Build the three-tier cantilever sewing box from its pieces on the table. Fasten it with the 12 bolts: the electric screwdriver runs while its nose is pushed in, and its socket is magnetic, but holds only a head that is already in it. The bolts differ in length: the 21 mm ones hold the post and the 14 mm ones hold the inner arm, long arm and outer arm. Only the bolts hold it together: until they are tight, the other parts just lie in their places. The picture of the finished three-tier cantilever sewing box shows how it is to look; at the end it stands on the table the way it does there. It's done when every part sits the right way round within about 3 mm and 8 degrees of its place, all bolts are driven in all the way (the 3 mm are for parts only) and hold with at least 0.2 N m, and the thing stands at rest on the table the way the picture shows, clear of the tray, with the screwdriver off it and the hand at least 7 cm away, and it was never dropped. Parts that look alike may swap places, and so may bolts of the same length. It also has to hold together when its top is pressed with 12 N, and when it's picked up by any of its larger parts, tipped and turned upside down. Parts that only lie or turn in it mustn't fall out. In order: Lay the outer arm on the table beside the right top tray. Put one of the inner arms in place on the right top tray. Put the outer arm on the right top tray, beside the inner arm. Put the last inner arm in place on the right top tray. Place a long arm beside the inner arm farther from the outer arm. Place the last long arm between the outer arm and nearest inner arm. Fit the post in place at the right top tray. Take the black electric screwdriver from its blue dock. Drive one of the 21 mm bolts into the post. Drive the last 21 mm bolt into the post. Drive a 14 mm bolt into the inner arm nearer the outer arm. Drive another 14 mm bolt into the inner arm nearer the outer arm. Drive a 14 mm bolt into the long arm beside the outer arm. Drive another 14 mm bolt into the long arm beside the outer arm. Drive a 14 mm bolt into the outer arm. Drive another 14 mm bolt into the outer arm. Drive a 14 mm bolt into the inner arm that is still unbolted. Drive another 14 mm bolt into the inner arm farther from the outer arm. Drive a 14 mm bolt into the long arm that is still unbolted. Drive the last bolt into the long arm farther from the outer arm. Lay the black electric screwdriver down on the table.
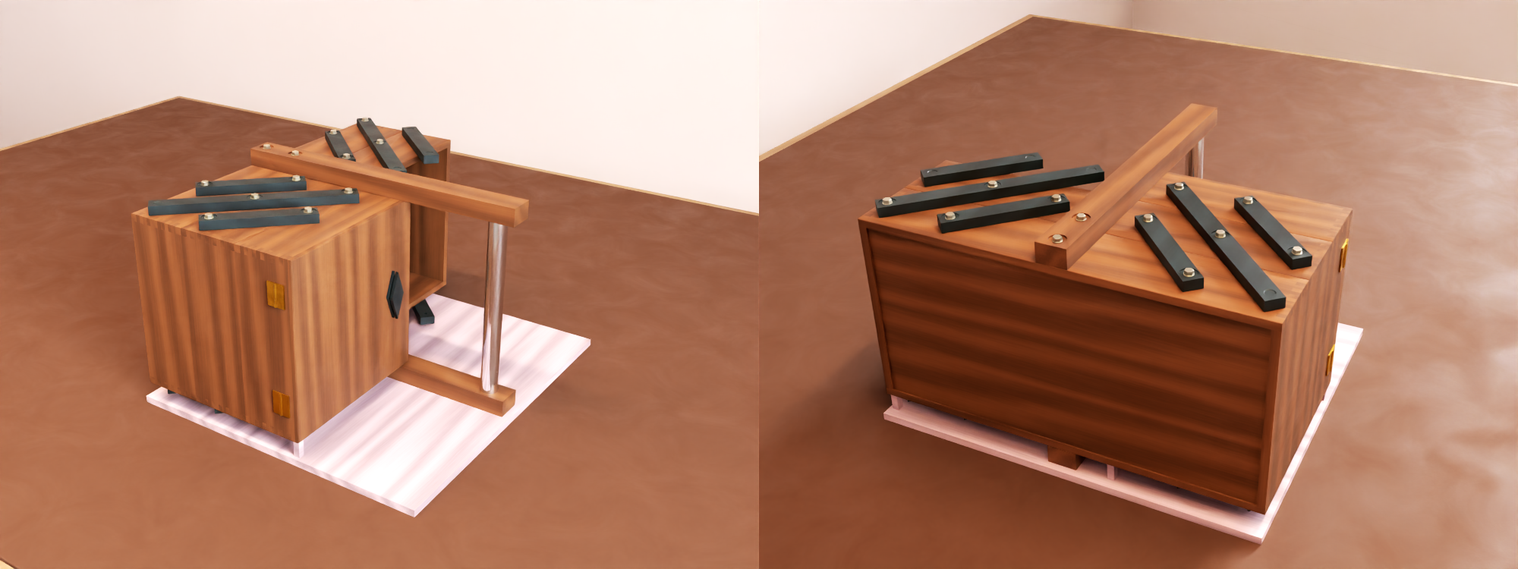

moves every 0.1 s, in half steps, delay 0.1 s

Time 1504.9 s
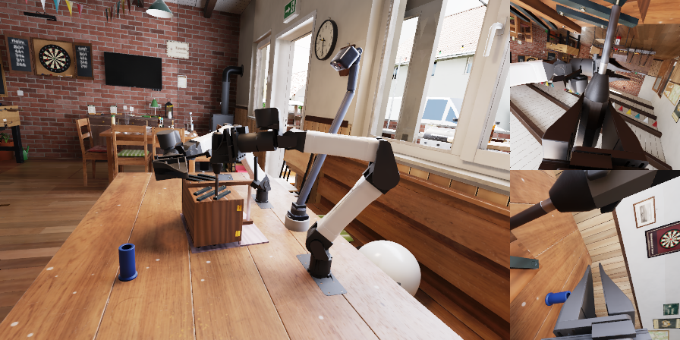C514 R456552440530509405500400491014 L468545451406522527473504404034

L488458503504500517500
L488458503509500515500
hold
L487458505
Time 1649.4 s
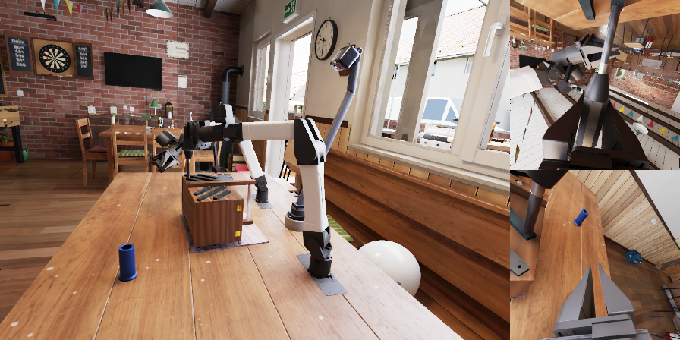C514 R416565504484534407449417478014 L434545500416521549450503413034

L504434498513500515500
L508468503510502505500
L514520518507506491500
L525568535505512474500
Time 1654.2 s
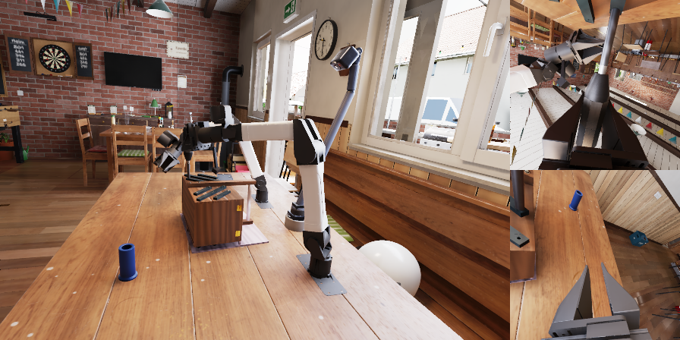C514 R409570520471545416432428485022 L434547500416523549450504413034

R475562646520556440500 L524654480470502457500
R481560649520556440500
R487556649518556441500 L524656480
R491554648518554443500
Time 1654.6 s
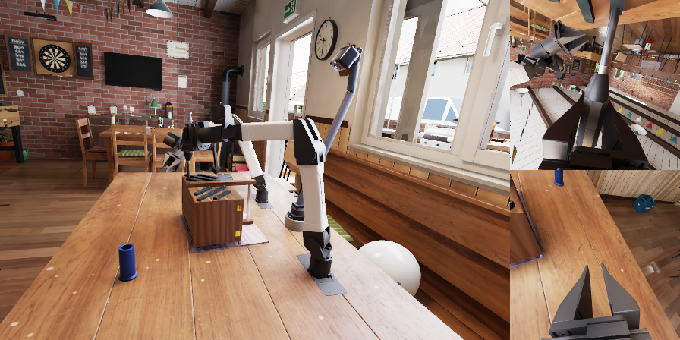C514 R405577541464559428415447499022 L434547500416523549450504413034

R499556649516554445500
R505558649516554445500
R513556652513554447500 L524658482
R517554652513554447500 L522658480
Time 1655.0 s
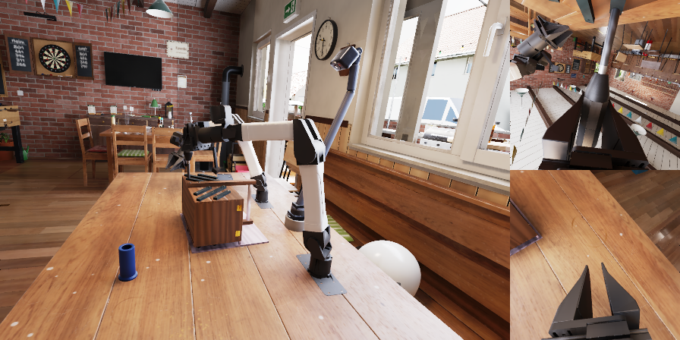C514 R405582561461571441408464518022 L434547500416523549450504413034

R523550653513554449500
R529550654511554451500
R539550655511554451500
R545552655509552453500 L522660480
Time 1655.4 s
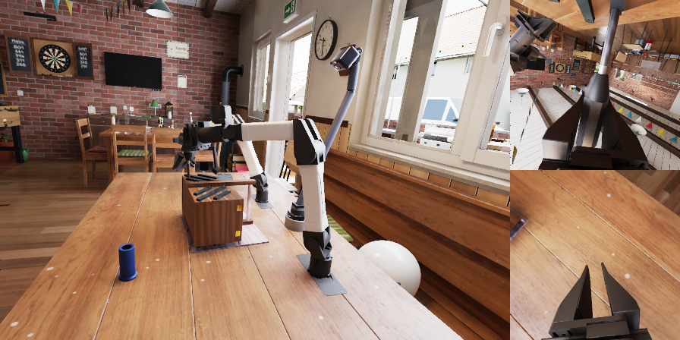C514 R407587582462581454410480539022 L434547500416523549450504413034

R551550656509552453500
R553548654509552455500
R559546651509552455500
R565544649508552457500
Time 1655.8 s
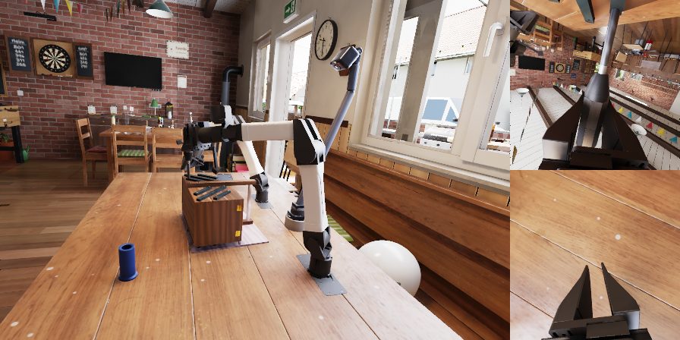C514 R412592604467588466419492558022 L434547500416523549450504414034

R572544648508550459500 L524660480470502455500
R576542646508550461500
R580542645508550463500 L516630483475502465500
R582540643508550465500 L503582490484502478500
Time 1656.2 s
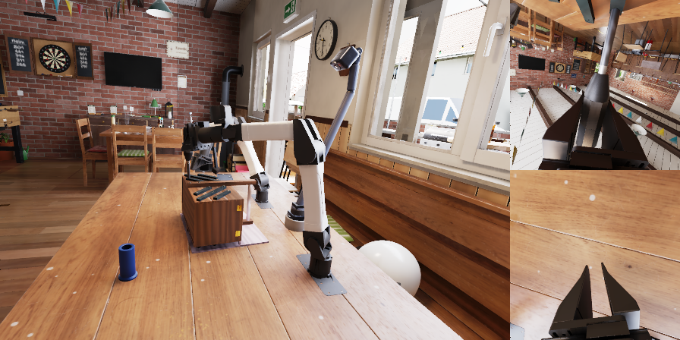C514 R421596625474594477434500575022 L434547500416523550450504414034

R582538641509550467500 L496530496493502493500
R582536641511550469500 L492474499503502508500
R584534641511548471500 L490454501507502515500
R589536638513548473500 L490454501
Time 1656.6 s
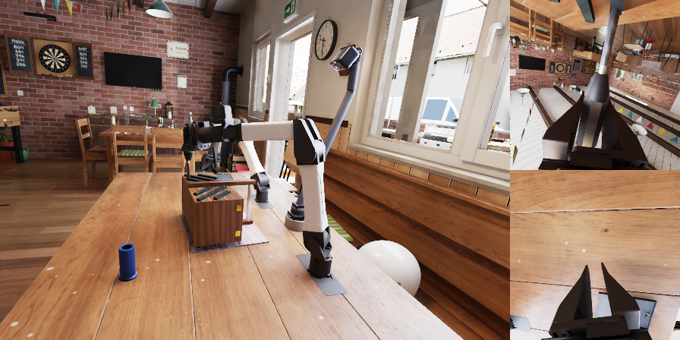C514 R431600645481597487453503588022 L434546500416522550450504414034

R593534638515548475500 L490458501
R599532639516548478500 L490460501505502515500
R601530639518548480500 L490460501
R601526639520548482500
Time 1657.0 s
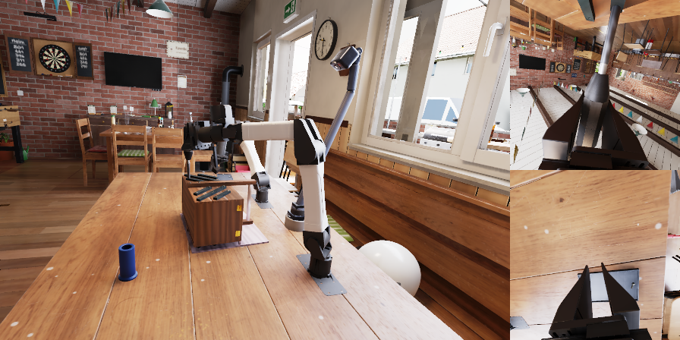C514 R443603663487599497472500596022 L434546500416521550450504414034

R596536622516544483500
R589552599511538487500
R567564571507528489500
R540570544
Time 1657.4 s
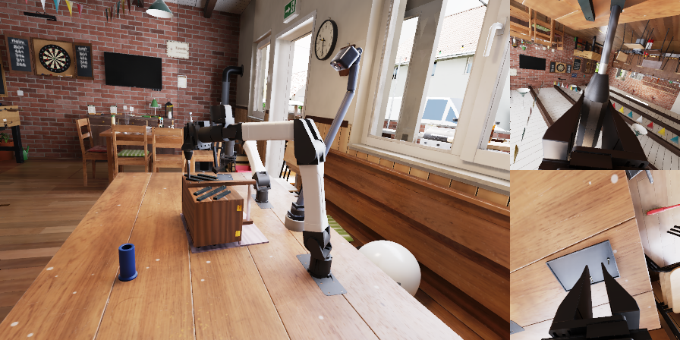C514 R457605679494600505491494599022 L434546500416521550450504414034

R520570522500510496500
R509570507
R506560503496504498500
hold
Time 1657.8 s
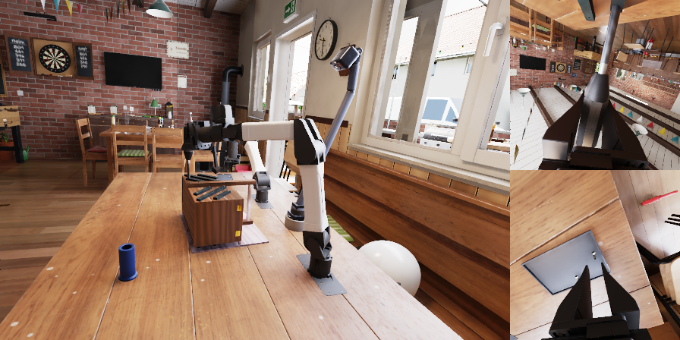C514 R460611682496600507495493600022 L434546500416521550450504414034

hold
hold
hold
hold
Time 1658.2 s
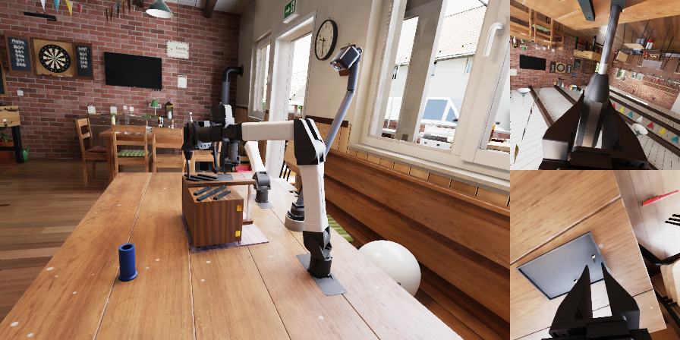C514 R460612682495600508495492600022 L434546500416521550450504414034

L494434499510500519500
L504350496522500540500
L515278491534500558500
L521246490540502566500
L523228488541502570500
L525220486543502573500
L527214487543502575500
hold
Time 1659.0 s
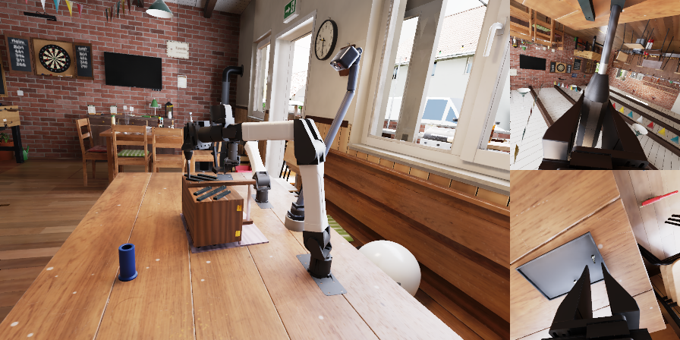C514 R460612682495600508495492600022 L434545500416520550450505414034

L529216487
hold
L527276487534502560500
L519364492519502536500
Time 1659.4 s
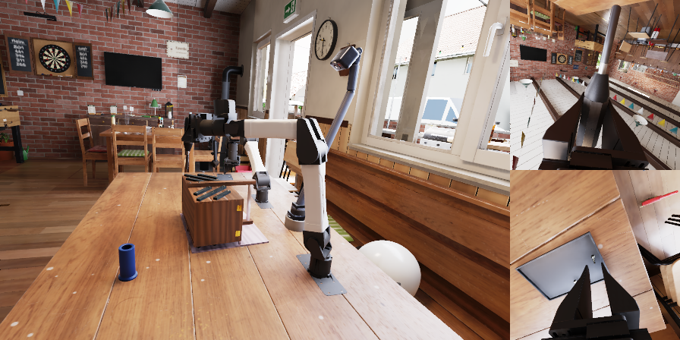C514 R460612682495600508495492600022 L435531500414506551449505414034

L510434499508500517500
L508456501505500511500
hold
hold
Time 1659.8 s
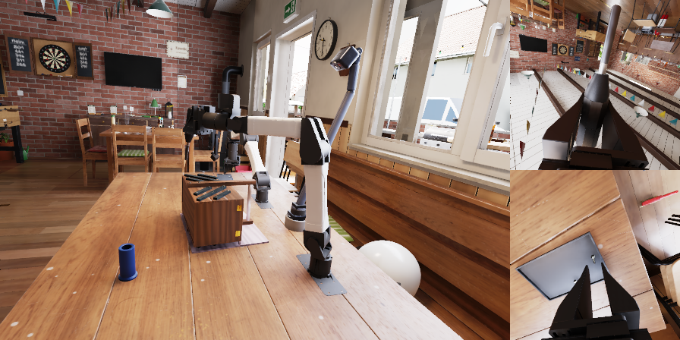C514 R460612682495600508495492600022 L436529499414505551449504414034

hold
hold
L502430500
hold
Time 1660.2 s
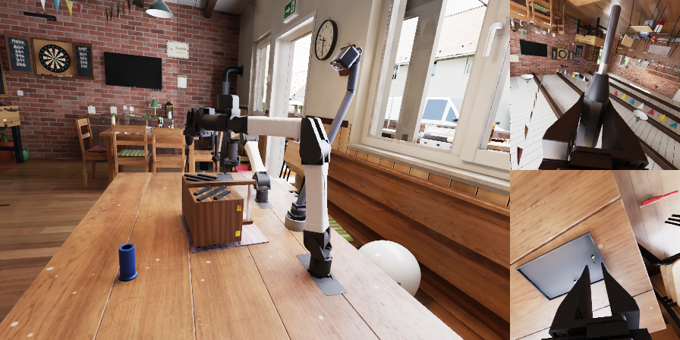C514 R460613682495600507495492600022 L436531499414508551449504414034

hold
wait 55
R502526500496502498490
R498522496496498500500
R493518491494492503500
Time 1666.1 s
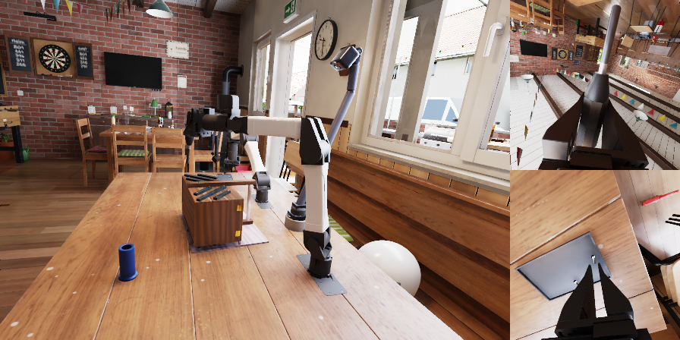C514 R460613682496600507495493600012 L436531499414508551449504414034

R493522489494490503500
R495530489492492503500
R495534489490492501500
R497538492
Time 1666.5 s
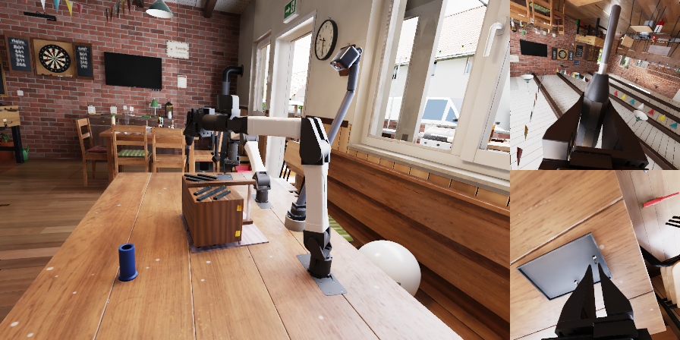C514 R460613682494600507493493600012 L436531499414508551449504414034

R499540492490496499500
R499538494
R498530496492498499500
R498524496
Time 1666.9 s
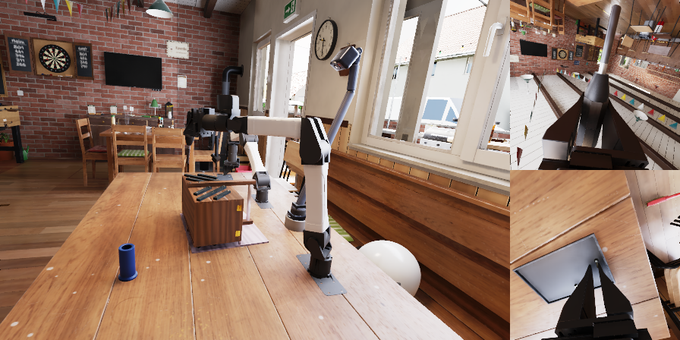C514 R460616681495600504493496600012 L436531499414508551449504414034

hold
R498524496
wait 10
R498524496494498499497
hold
hold
hold
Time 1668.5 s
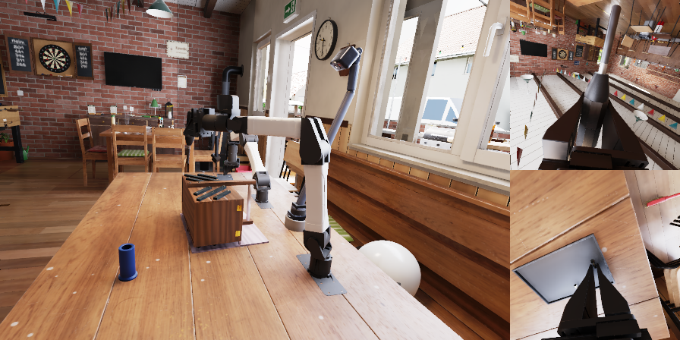C514 R460616681495600504492495600008 L436531499414508551449504414034

R499524494494498499492
hold
hold
hold
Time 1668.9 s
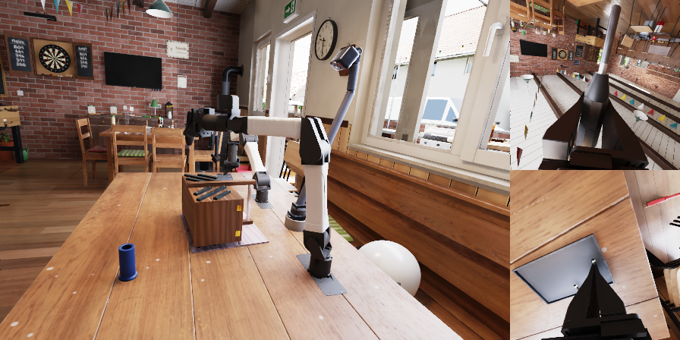C514 R460616681495600504492495600001 L436531499414508551449504414034

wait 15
R499512494 L502422500512502521500
R496468498500496502500 L508406501510504523500
R488424495503494506500 L522386498508510523500
R472402477503490508500 L558364486508518525500
R452396453499482510500 L598340470507526531500
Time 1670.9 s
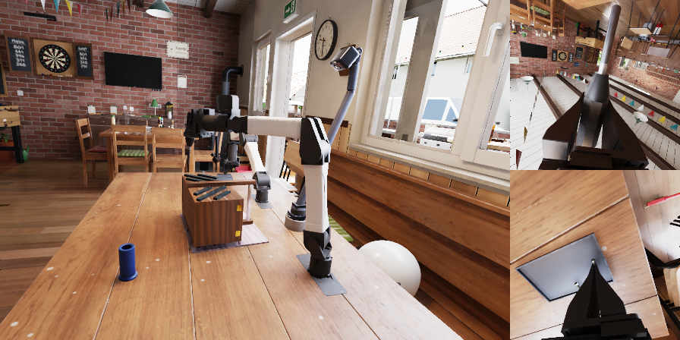C514 R459612681495600505492495600001 L437532499415511552448504415034

R434410413491474509500 L631328453508532537500
R418426377483466510500 L657316437510536545500
R406434356481460512500 L666310428515536556500
R409440348479458512500 L662324430514534562500
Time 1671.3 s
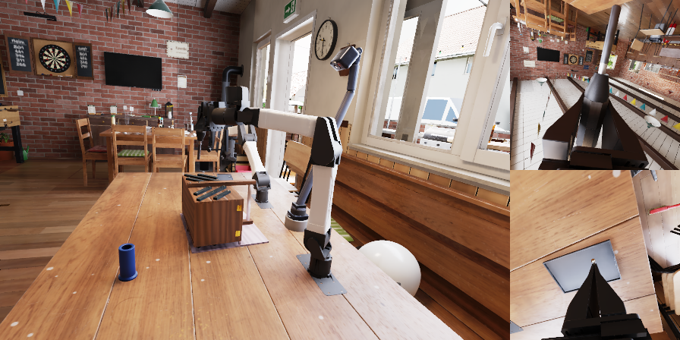C514 R450605671492600499481499598001 L452520493422506562438501422034

R421448341477458512500 L653362439510532561500
R432452340477460512500 L642396446506532557500
R438452341477460512500 L638418447502528557500
R440450339477460512500 L632422445502524557500
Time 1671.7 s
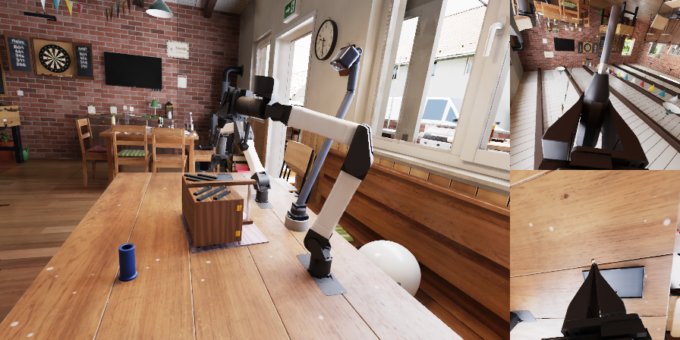C514 R438601650490599488463508593001 L471512483430495571429493430034

R442446339479460514500 L624416446504520559500
R446446338479460514500 L611408453506516559500
R454448337479460514500 L590408461506512557500
R460446337479460514500 L571416469507508551500
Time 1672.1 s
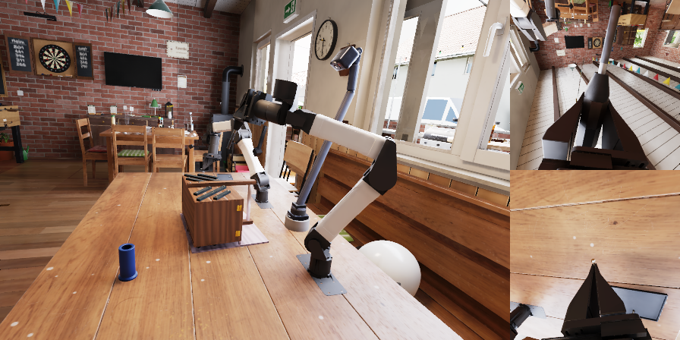C514 R429596630489597477446513583001 L485510476436487576426483435034

R468446338478460516500 L553428477506506545500
R474444337478458516500 L538438482504502539500
R480442335478458518500 L529442487
R483442333480458518500
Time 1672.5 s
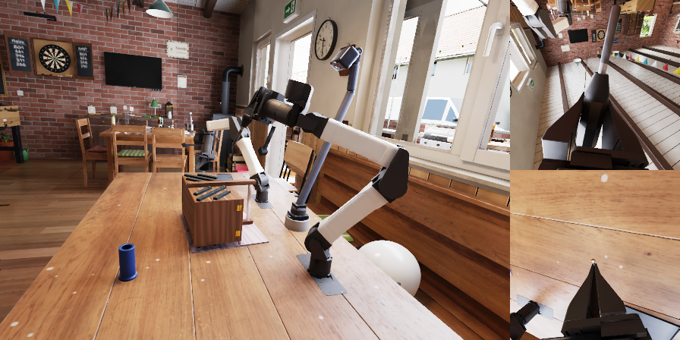C514 R424592609489594467431517571001 L490508474439483577426478437034

R484442336480458522500
R486444336481458524500 L519440492
R492444336481458526500
R498444339481458528500
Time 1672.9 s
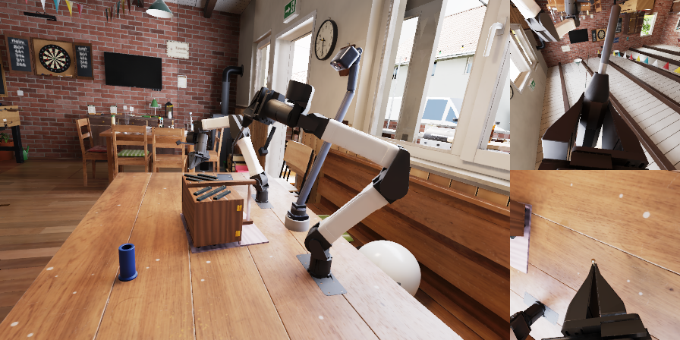C514 R422587586491590458418517554001 L490508474439483577426478437034

R504442342479458528500
R509440346479458530500
R515438349477458530500
R521438351477456530500
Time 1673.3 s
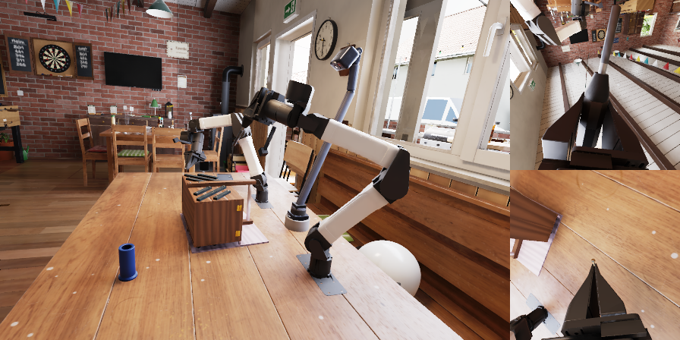C514 R423581565492586449408513536001 L490508474439483577426478437034

R527438352475456530500
R531438352475456532500
R537438353473456531500
R541436353473454531500 L519438492
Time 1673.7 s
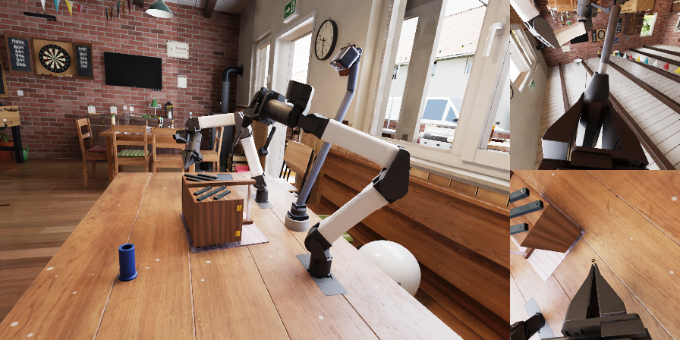C514 R427575544496580440401506516001 L490508474439483577426478437034

R547434354471454531500
R553434357469454529500
R564434362467454527500
R574434367467454527500
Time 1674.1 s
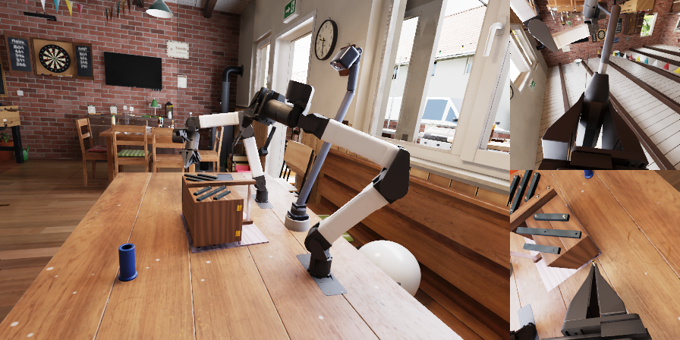C514 R433568524502573431400497494001 L490508474439483577426478437034

R583432372465452527500
R589432378465452525500
R596430385463452524500
R603432390464452522500
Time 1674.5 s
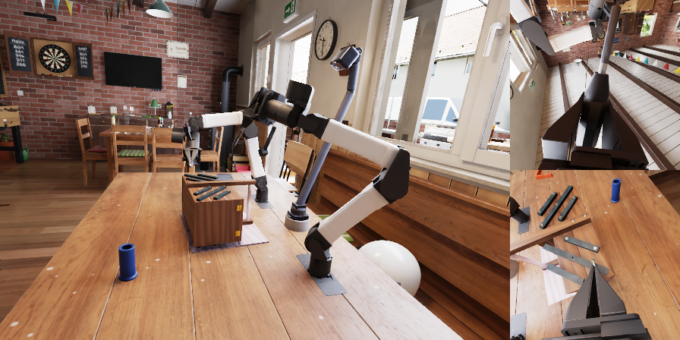C514 R444562506512564424404487473001 L490508474439483577426478437034

R611434395462452520500
R615430399462452518500
R616420405460452520500
R615412411458452522500
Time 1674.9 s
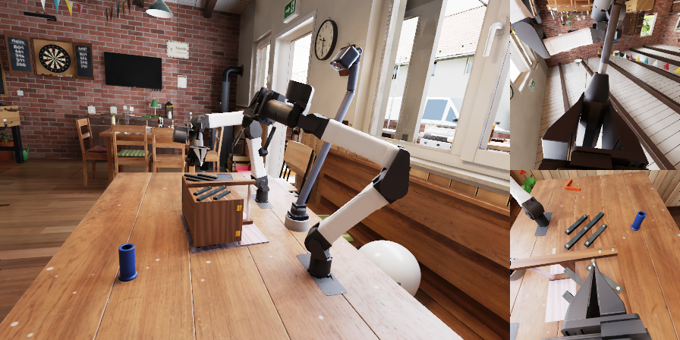C514 R459555491526555421414476455001 L490508474439483577426478437034

R619408419460454518500
R618404427462456514500
R610404441467462511500
R597404455471470509500
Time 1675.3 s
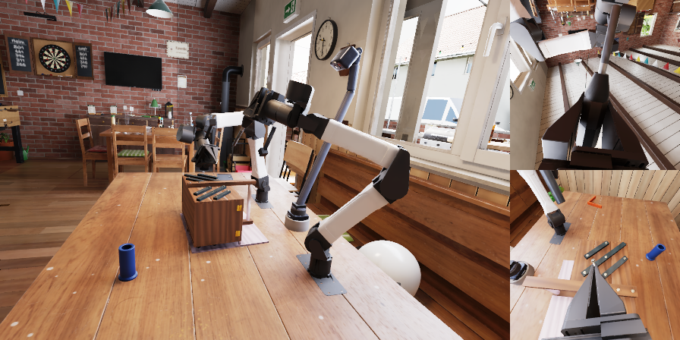C514 R475548480541547422426467442001 L490508474439483577426478437034

R573418473483482508500
R549432489491492505500
R532440499495498506500
R522448504
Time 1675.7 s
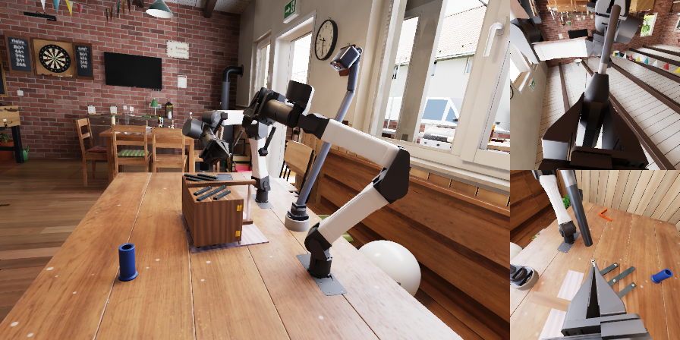C514 R484541476546544423432462438001 L490508474439483577426478437034

R517460508
hold
hold
hold
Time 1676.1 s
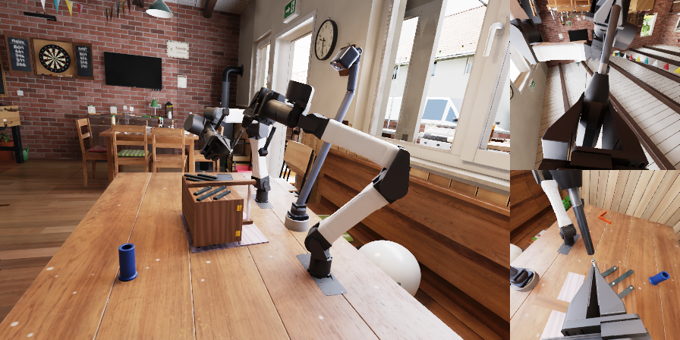C514 R484539476546544423431463438001 L490508474439483577426478437034

R512476505
hold
hold
R512476505497500506500
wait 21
R510478505498500504500 L517438492507500529500
R504480504496500498500 L507442495508498525500
R500482504495500491500 L498444496508498521500
L492448497
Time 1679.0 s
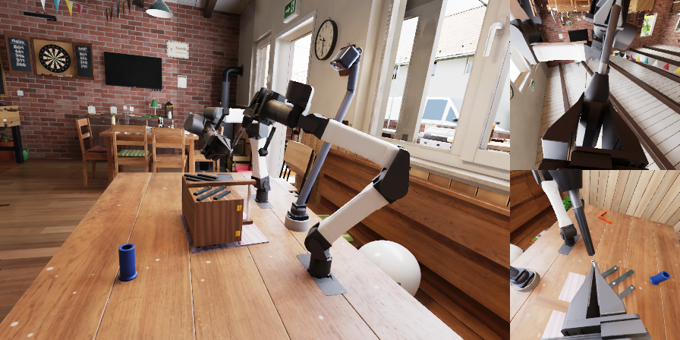C514 R484539476546544423431463438001 L490509474439484577426478437034

R500478504495500489500 L490454497506498519500
R506474505493498491500 L490460497506496517500
R508470505491498491500 L494462495507496515500
R510466505491496491500 L499464494507496515500
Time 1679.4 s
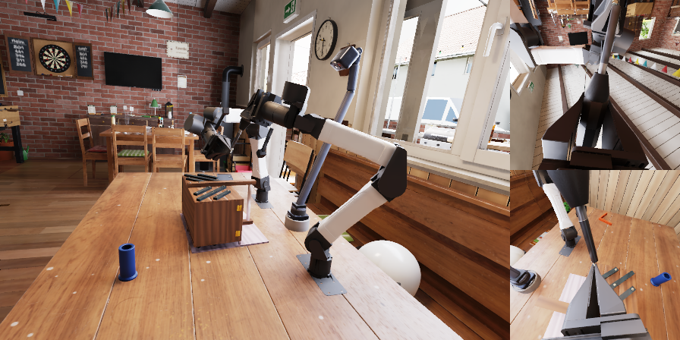C514 R484538476546542422430464439001 L488510475438486577426479437034

R512464505489496491500 L497468494505496513500
R513462507
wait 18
R509468507 L499462494507498515500
R504476504495498493500 L507446493508498521500
R498484504497502494500 L513434493509498527500
R496486504499502492500 L515432493
R496484504497502492500 L513436493
R498478504495502491500 L509444493508498523500
